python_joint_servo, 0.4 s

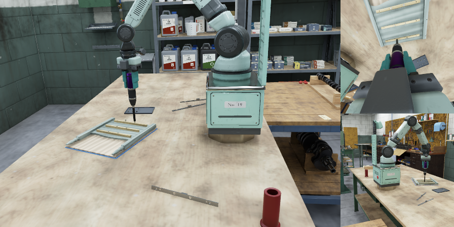R joints 18 32 17 116 -16 35 -60, 427 -65 962, 0 0 -100, 94 -35 0, 34. Camera 81 1213 1284, 13 -93 -33, -99 -12 -5
arm.servo_j([0.319, 0.556, 0.297, 2.019, -0.275, 0.607, -1.052])
arm.gripper.move(0.034)

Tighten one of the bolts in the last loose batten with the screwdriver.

arm.servo_j([0.314, 0.563, 0.292, 2.025, -0.281, 0.592, -1.046])
arm.gripper.move(0.024)
